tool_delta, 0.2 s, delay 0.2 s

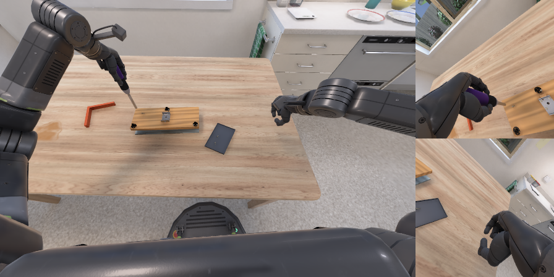R 261 416 350, 0 100 0, -6 0 100, 2, tips 18 34 107, 18 60 108, 7 43 74, -10 40 66, -21 39 60. L -327 329 473, -2 100 -8, 18 -7 -98, 22, tips 15 -28 123, 23 -64 125, 5 -66 124, -10 -43 56, -22 -42 50. Base. Head -3 53. Camera 559, 0 85 53, 100 0 0

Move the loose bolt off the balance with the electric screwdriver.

R500500500500500500501t500500500i499501500m500500499r500500500l500500501 L500500499500500500485t501479493i498511496m500510496r500500500l500500500 B500500500
